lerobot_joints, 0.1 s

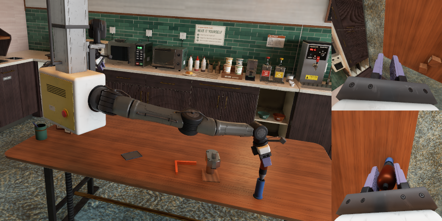R joints 69 62 -58 21 -110 63 12, 488 -851 206, 23 -31 -92, -80 -59 0, 36. L joints 81 66 -52 113 68 -100 -38, 526 403 469, 55 15 -82, -79 -21 -57, 20. Torso joints 359. Base. Camera -808 -1176 867, 76 56 -33, 61 -79 6
{"right_j1.pos": 68.7, "right_j2.pos": 62.2, "right_j3.pos": -58.4, "right_j4.pos": 21.2, "right_j5.pos": -110.2, "right_j6.pos": 62.8, "right_j7.pos": 11.9, "right_grip.pos": 38, "left_j1.pos": 81.1, "left_j2.pos": 65.7, "left_j3.pos": -52.1, "left_j4.pos": 112.6, "left_j5.pos": 67.6, "left_j6.pos": -99.6, "left_j7.pos": -37.7, "left_grip.pos": 21, "t1.pos": 359.2, "forward.pos": 0.0, "left.pos": 0.0, "turn_left.pos": 0.0}

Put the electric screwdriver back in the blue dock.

{"right_j1.pos": 69.5, "right_j2.pos": 60.7, "right_j3.pos": -58.3, "right_j4.pos": 17.8, "right_j5.pos": -110.3, "right_j6.pos": 62.1, "right_j7.pos": 10.0, "right_grip.pos": 28, "left_j1.pos": 81.1, "left_j2.pos": 65.7, "left_j3.pos": -52.1, "left_j4.pos": 112.6, "left_j5.pos": 67.6, "left_j6.pos": -99.6, "left_j7.pos": -37.6, "left_grip.pos": 21, "t1.pos": 359.4, "forward.pos": 0.2, "left.pos": 0.1, "turn_left.pos": 0.0}
